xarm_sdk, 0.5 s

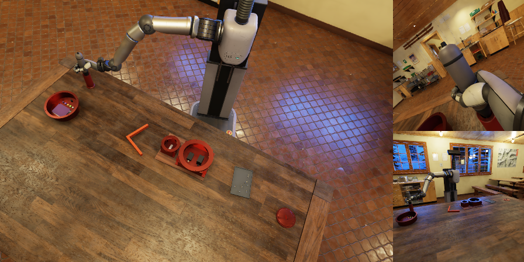R 274 -800 152, 76 -64 -15, -64 -77 0, 0, tips 13 38 102, 16 46 104, 4 46 103, -10 43 102. Base. Camera 1139 -134 1168, -52 1 -85, -14 98 10
arm.set_servo_cartesian([273.7, -799.9, 151.8, 178.5, -81.5, -38.5])
arm.set_gripper_position(0)
arm.move_thumb(12.7, 38.2, 102.1)
arm.move_index(16.4, 45.8, 103.9)
arm.move_middle(3.6, 45.6, 103.3)
arm.move_ring(-10.1, 42.6, 101.8)
base.move(0.0, 0.0, 0.0)

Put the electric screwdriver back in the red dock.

arm.set_servo_cartesian([274.6, -798.5, 137.6, 180.7, -80.9, -40.7])
arm.move_thumb(15.3, 44.2, 100.1)
arm.move_index(16.4, 38.4, 101.0)
arm.move_middle(3.6, 44.7, 103.5)
arm.move_ring(-10.0, 42.7, 101.2)
base.move(-0.1, 0.0, 0.0)
